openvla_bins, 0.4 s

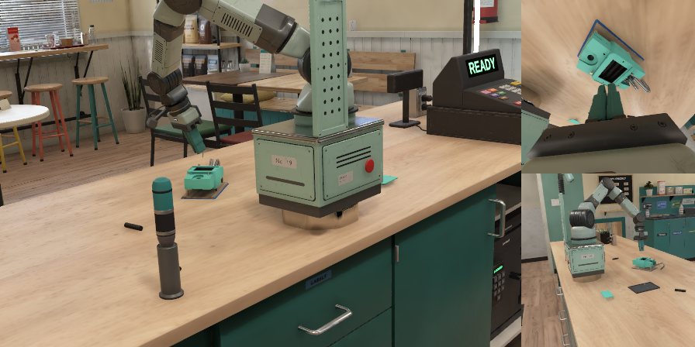R -176 -74 1936, 38 83 42, -57 -15 81, 6. Camera 552, -5 -97 -26

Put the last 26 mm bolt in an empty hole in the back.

105 154 116 148 136 110 1
